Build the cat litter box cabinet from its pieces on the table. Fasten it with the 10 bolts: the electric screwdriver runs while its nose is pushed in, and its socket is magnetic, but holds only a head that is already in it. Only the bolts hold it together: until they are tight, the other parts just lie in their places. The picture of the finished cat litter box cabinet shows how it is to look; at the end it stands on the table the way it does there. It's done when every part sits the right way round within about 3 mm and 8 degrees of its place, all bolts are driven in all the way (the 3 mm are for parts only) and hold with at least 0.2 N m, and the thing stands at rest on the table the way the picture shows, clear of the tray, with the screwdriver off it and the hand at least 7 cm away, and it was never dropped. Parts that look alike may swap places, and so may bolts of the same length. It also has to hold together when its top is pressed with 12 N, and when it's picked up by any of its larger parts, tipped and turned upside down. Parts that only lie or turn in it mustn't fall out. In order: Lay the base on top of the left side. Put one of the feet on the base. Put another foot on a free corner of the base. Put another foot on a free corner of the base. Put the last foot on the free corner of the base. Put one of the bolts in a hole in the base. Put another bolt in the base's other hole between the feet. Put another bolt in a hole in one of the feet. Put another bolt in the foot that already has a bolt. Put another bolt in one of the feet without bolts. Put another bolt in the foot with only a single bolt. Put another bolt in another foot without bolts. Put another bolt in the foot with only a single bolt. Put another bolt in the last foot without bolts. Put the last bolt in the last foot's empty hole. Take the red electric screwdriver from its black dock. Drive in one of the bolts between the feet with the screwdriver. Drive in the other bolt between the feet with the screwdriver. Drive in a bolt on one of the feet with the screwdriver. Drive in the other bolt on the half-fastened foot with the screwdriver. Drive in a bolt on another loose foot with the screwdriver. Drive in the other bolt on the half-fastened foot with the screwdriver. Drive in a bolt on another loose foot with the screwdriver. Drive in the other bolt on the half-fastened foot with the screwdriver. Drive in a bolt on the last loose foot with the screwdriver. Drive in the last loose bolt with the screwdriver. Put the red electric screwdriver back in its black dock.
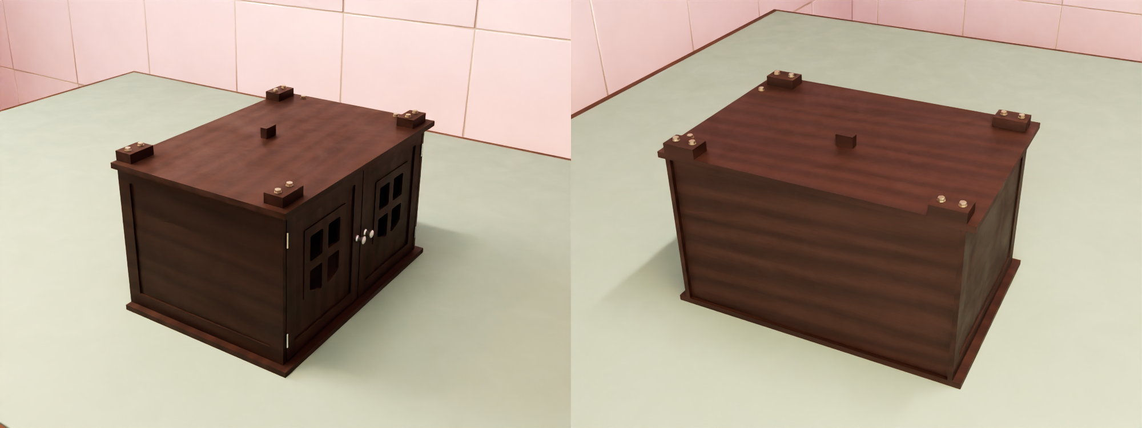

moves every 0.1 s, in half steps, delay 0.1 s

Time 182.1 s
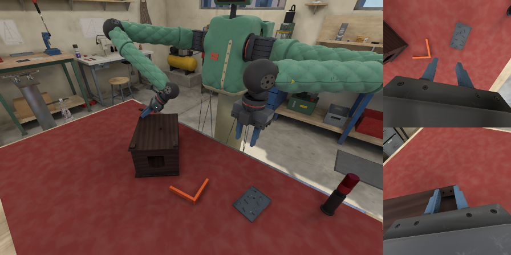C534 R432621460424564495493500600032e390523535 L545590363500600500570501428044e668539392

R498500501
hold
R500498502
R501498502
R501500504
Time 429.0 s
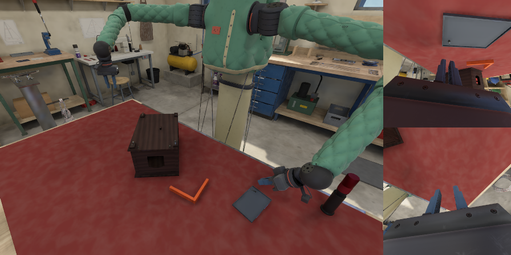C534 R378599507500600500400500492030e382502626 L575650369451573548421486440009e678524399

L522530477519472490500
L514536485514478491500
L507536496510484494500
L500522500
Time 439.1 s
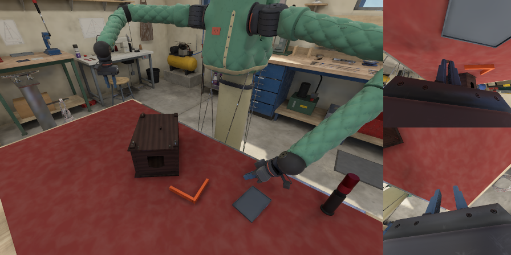C534 R377599507500600500400500492030e382503627 L560653382451580534429485432006e675525397

L437460565468514496500e465470475
L439462566470514497500
L440464562470512495500
L441466564471514493500e456506477
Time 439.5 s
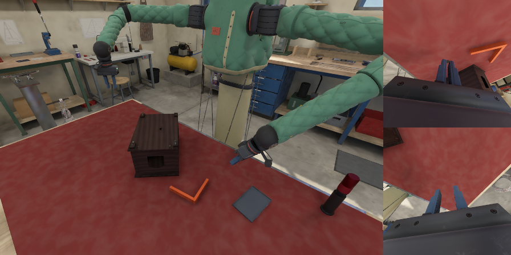C534 R377599507500600500400500492030e382503627 L547645395455587520422473444006e671518394

L437462567469514493500
L436462569467514492500
L432462570465516492500
L434462569467514490500
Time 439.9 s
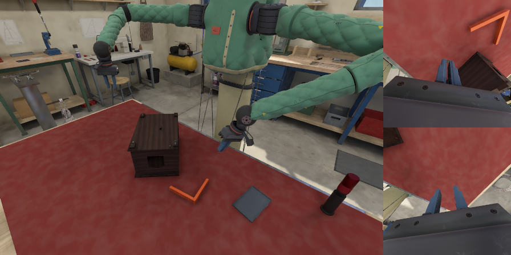C534 R377599507500600500400500492030e382503627 L534638410461592504415466459006e662520390

L434460569469514491500e394516460
L434460569470516489500
L432460570468516488500e357510460
L434462570468516486500
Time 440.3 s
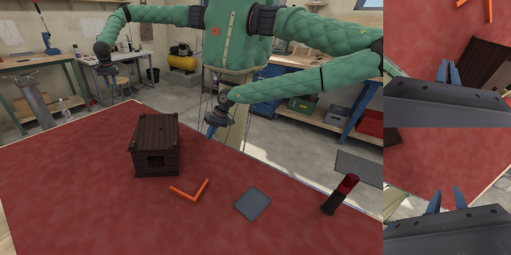C534 R377599507500600500400500492030e382503627 L520630424468594487409466477006e643523383

L434462570469516484500e334504472
L434462570471516485500e322500480
L433460572471516485500
L436464569471514483500e316498505
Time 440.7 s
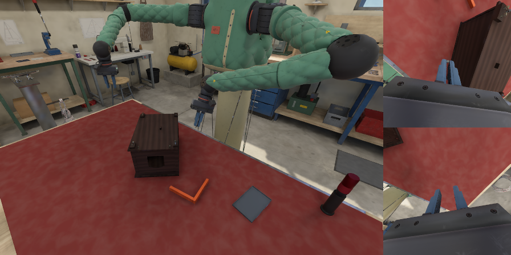C534 R377600507500600500400500492030e382502627 L506623438475592469404472495006e610524378

L432456568471514483500
L434462570472514481500e312486531
L438466569472514481500
L437464567474514481500e329482554
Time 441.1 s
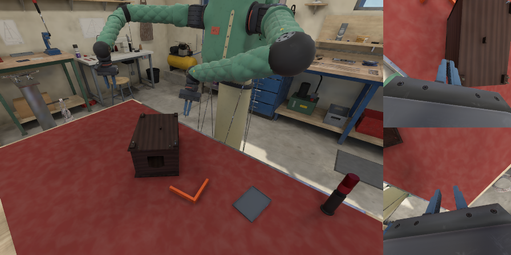C534 R377600508500600500400500492030e382503627 L492615453482586453402485510006e572523381

L441472564476512482500e344478559
L452486552481510485500e369472559
L472510532488506491500
L488522516495502495500
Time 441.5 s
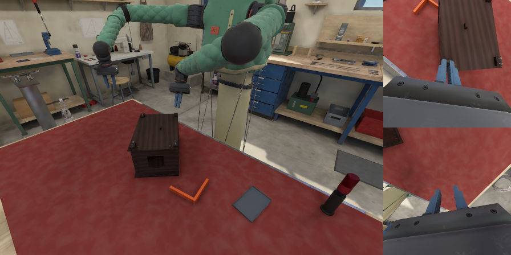C534 R377599508500600500400500492030e382502626 L480611465487579440402499519006e540518393

L501514504
hold
hold
hold
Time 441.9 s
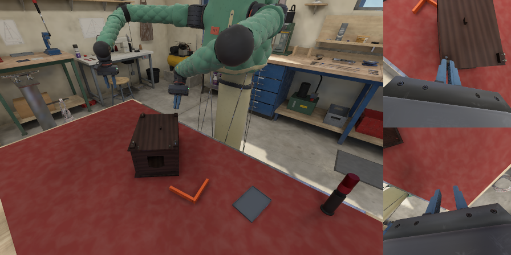C534 R377599507500600500400500492030e382502626 L479614466488579440402500519006e535520396

hold
hold
hold
hold
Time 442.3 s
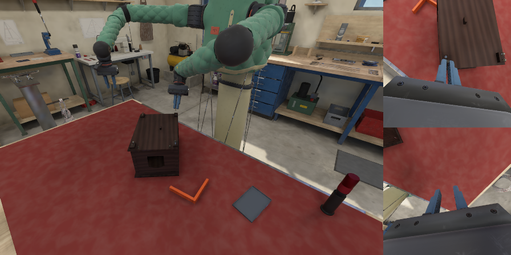C534 R377599508500600500400500492030e382502627 L479614466488579440402501519006e535520396

hold
hold
hold
hold
hold
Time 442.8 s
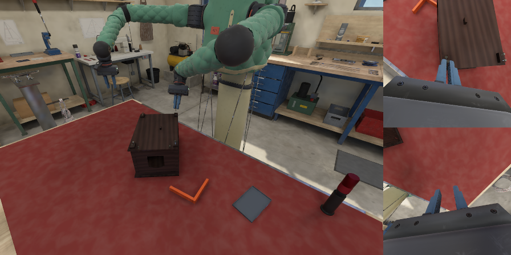C534 R377599507500600500400500492030e382502626 L479614466488579440402500519006e535520396

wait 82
L502500500
L504506501
L504510499
L504510499e495504503
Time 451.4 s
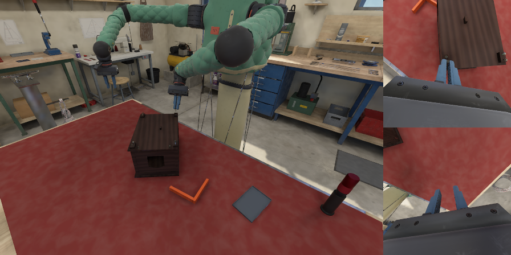C534 R377599507500600500400500492030e382502627 L479615466489579440402501519006e535521396

L504508501
L503506503
L504504501
hold
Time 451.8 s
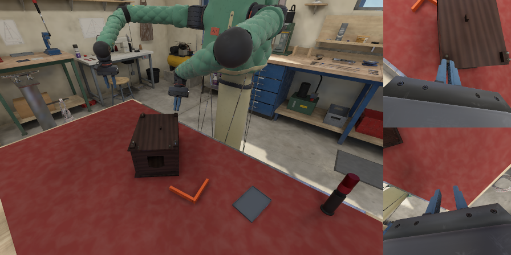C534 R377599507500600500400500492030e382503627 L479617466488579440402500519006e535522397

L504500501
L502500500
hold
L504498501
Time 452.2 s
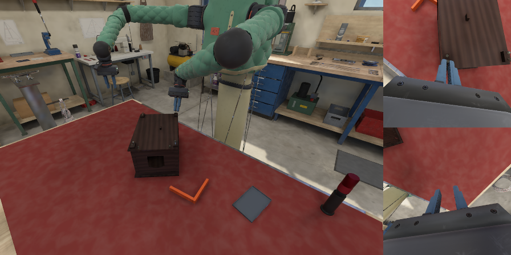C534 R377599507500600500400500492030e382503627 L479618466488579440402500519006e535522397

hold
L503498503
L502500500
L502502500
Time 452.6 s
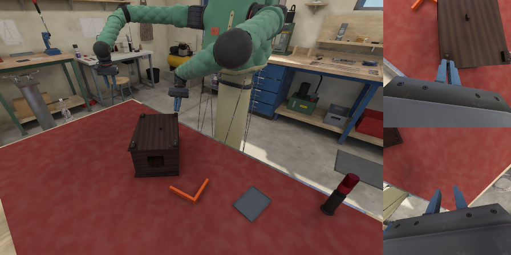C534 R377599507500600500400500492030e382503627 L479618466488579440402500519006e535522397

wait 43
L504498501
L504500501
L504502501500500500514
L502502500500500500505
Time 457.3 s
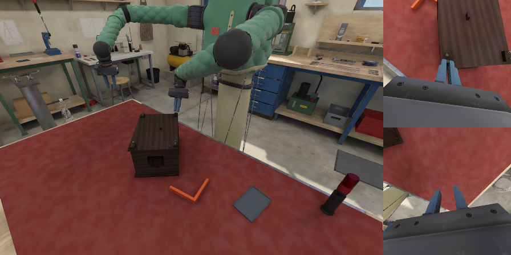C534 R377599507500600500400500492030e382503627 L480619466488579440402500519006e535523397

hold
hold
hold
hold
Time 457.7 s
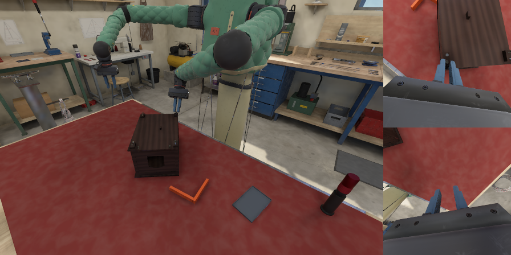C534 R377599507500600500400500492030e382503627 L479619466489579440402501519011e534523397

L504494499
L504484499
L502472500e498482500
Re496496483 L502464500
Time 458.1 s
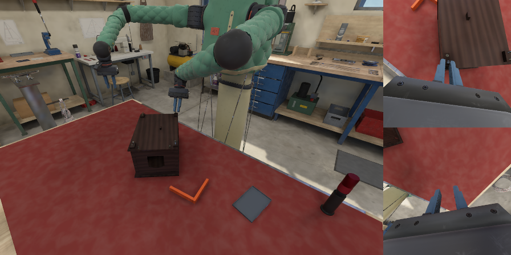C534 R377599507500600500400500492030e382503627 L480618466489579440402501519011e535523396

L504462501
L504462501
L504468501
L502480499
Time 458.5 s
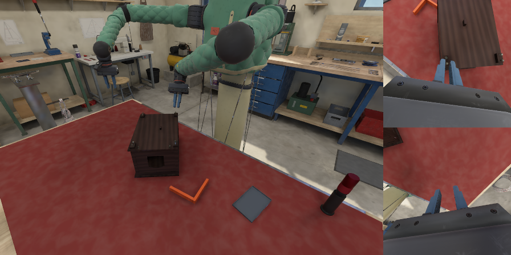C534 R377600508500600500400500492030e382502626 L480611466488579440402501519011e535518396

hold
hold
L504498501
hold
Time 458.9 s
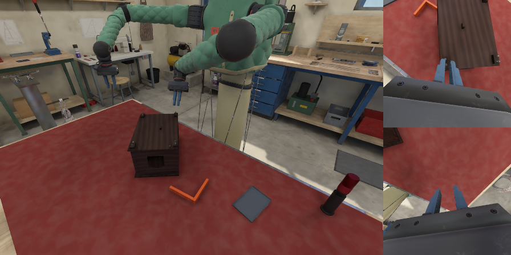C534 R377599507500600500400500492030e382502626 L479609466489579440402501519011e536517395

hold
R502496500 L502498500
R500496500 L500498500 B499501500
R498496500 L498498501 B498502500
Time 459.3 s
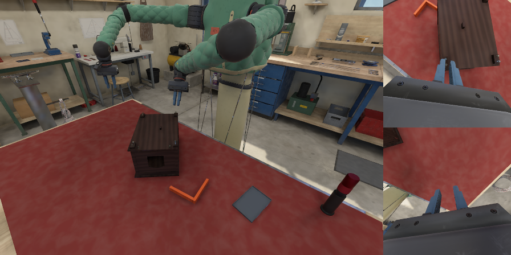C534 R377599507500600500400500492030e382502626 L480609466489579440402501519011e536517395

R496496501 L496496501 B498503500
R494496501 L494496501 B497504500
R490496500 L490498500 B496505500
R487496501 L487498501e488496507 B495506500
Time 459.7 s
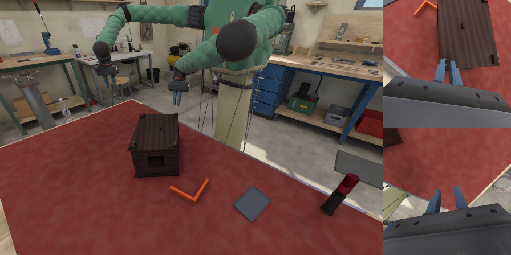C534 R377599507500600500400500492030e383502626 L479609466489579440402501519011e537517396

R485496501 L485498501 B494507500
R483496502 L481496502 B493508500
R481496502 L481498502 B493509500
R479496501 L479496501 B492509500
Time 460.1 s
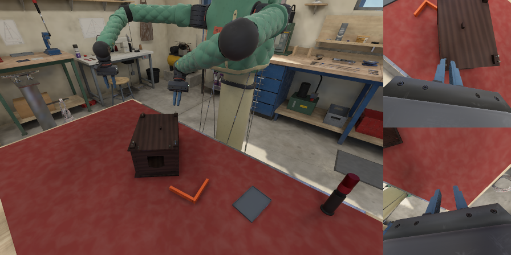C534 R377600508500600500400500492030e387502626 L479609466489579440402501519011e538516397

R478496499 L478498499 B491510500
R475498500 L475498500 B491511500
R473496500 L473498500 B491512500
R473496500 L471498499e481498512 B490512500
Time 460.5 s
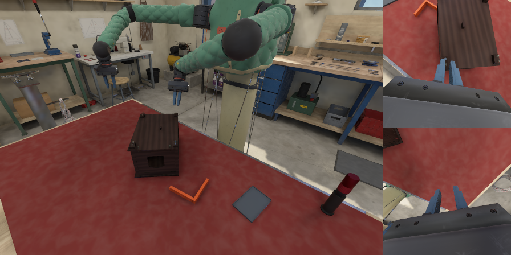C534 R377599508500600500400500492030e392502626 L479609466489579440402501519011e542516398

R471496501 L469498501 B489512500
R470496503 L469496501 B489512500
R468496503 L468496503 B489513500
R469496499 L471496501 B489513500
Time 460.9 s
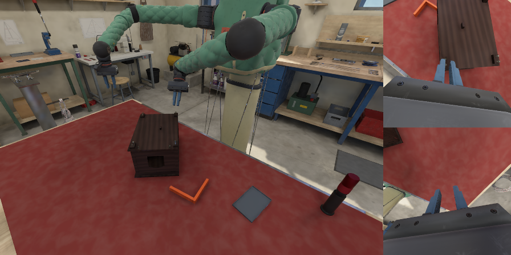C534 R377599508500600500400500492030e399503625 L479609466489579440402501519011e545516400

R467496498 L469498499 B489514500
R469496499 L469498499e478500515 B489514500
R469496501e494498474 L467498500 B489514500
R468494503 L467496502 B489513501
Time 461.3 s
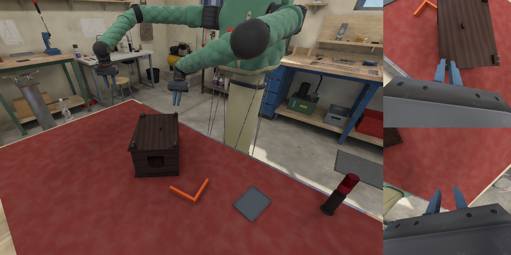C534 R377600507500600500400500492030e406504624 L479609466489579440402501519011e549516403

R467492500 L467494502 B488513500
R470502503 L473502502 B489513500
R469496501 L471496501 B489513500
R472494497 L471496499 B490512500
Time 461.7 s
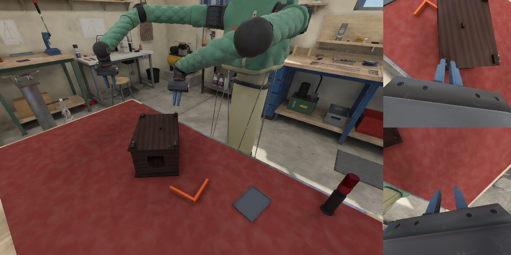C534 R377600508500600500400500492030e413503622 L479609466489579440402501519011e553515405

R472496497 L471498499 B490512500
R473494500 L473496500 B490511500
R475496502 L473496500 B490511500
R477496503 L477496503 B491511500
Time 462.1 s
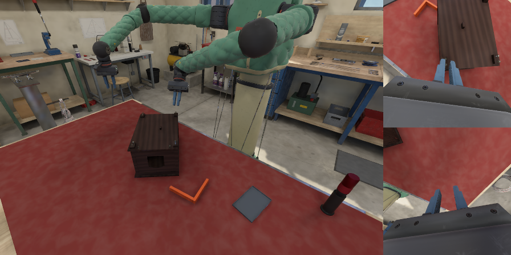C534 R377600507500600500400500492030e419503620 L479609466489579440402501519011e556516408

R479496501 L479498501 B492510500
R482496500 L482498500 B493508500
R482496500 L482498500 B493508500
R484496500 L484496500 B494507500
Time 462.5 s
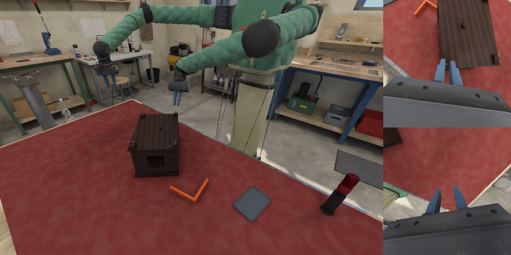C534 R377599508500600500400500492030e424503619 L480609466489579440402501519011e560517410

R487496501 L487496501 B495506500
R492496500 L490496500e487500511 B496505500
R494496501 L492498500 B496505500
R496494501 L494496501 B497504500
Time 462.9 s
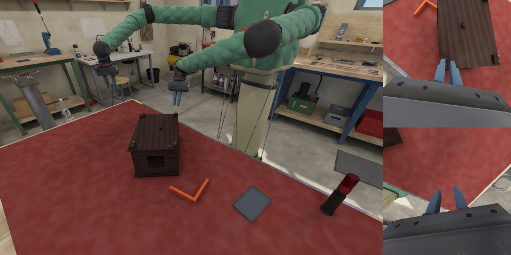C534 R377600508500600500400500492030e427503617 L479609466489579440402501519011e561517411

R498494501
L500496502
hold
hold
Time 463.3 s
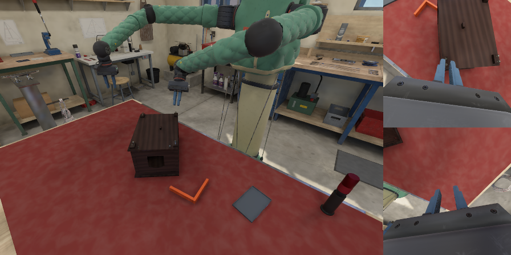C534 R377599508500600500400500492030e428503617 L480609466489579440402501519011e562516412

hold
hold
hold
hold
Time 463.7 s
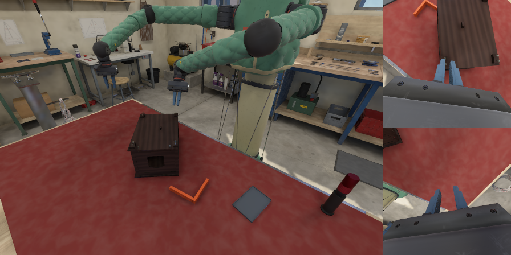C534 R377600508500600500400500492030e428503617 L479609466489579440402501519011e562516412

hold
hold
hold
hold
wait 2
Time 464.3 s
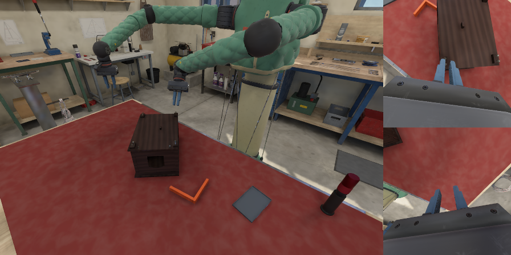C534 R377600508500600500400500492030e428503617 L479609466489579440402501519011e562516412

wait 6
L509496496
L529496482502500499500
L551498467506502499500
L574498450509502498500e566494448
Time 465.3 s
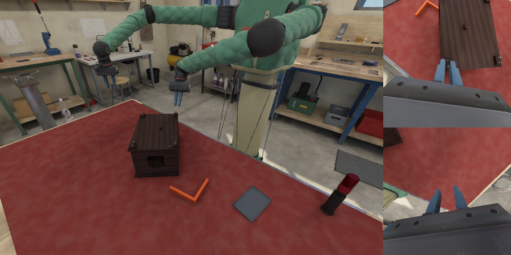C534 R376600508500600500400500492030e428503617 L483609464489580441402501519011e564516410

L586498440509502496500
L594496436509502496500e588488441
L593500440511502496540
L593494440509500496540e597488445
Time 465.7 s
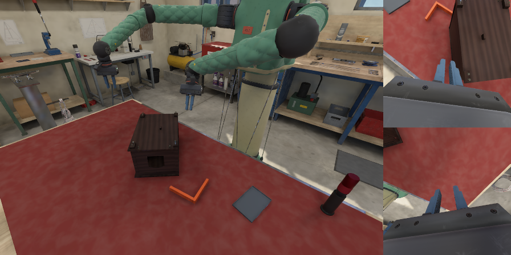C534 R377599508500600500400500492030e428503617 L500609451489584446402502522011e581514397

L592496442509500496540
L593496440509502496533e605488455
Re495500476 L593494438511502496500
L595498438511502498500e611486465
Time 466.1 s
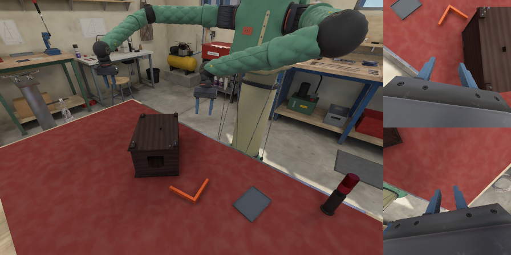C534 R376599508500600500400500492030e428503617 L518608438491588452403502523056e603511385

Re496514481 L595502438509502498500
L589494437509502496500
L589494437509502496500
L591502439511502496500
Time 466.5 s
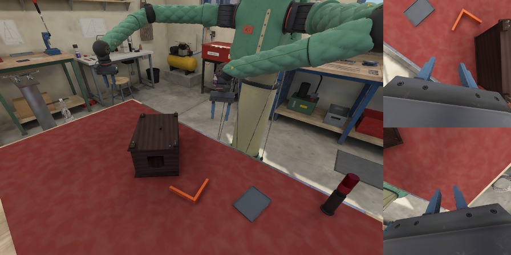C534 R377599507500600500400500492030e428503617 L537608425492591459403503525056e629506378

L589496437511502496500e621492494
L591496438509502496500
L591496438509502498500e616488505
Re497506479 L593496438509502498500
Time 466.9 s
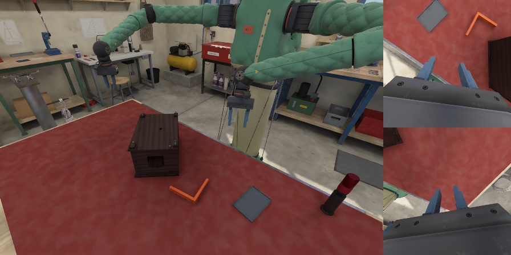C534 R377599508500600500400500492030e428503617 L555608412494594466404503527056e656504376

L593496440511502498500e615490517
Re496518483 L596500441511502496500
L591490438509502496500
L592500442509502496500
